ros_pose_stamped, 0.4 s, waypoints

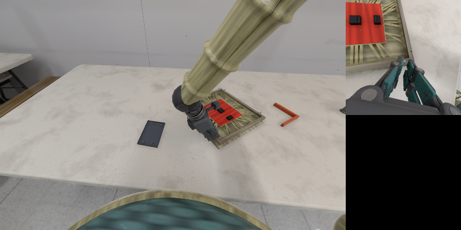R 477 -119 827, 10 -53 -84, -98 -20 1, 12. Base. Head 6 44. Camera 132 8 1263, 71 8 -70, 11 -99 0
pose: {position: {x: 0.4769, y: -0.1189, z: 0.8271}, orientation: {x: 0.743, y: -0.608, z: 0.215, w: 0.180}}
gripper: {position: 0.0122}
base: {forward: 0.0000, left: 0.0000, turn_left: 0.000}
head: {pan: 0.109, tilt: 0.775}

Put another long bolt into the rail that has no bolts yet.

pose: {position: {x: 0.4850, y: -0.0930, z: 0.8516}, orientation: {x: 0.624, y: -0.723, z: 0.253, w: 0.153}}
base: {forward: 0.0000, left: 0.0001, turn_left: 0.000}
head: {pan: 0.104, tilt: 0.776}
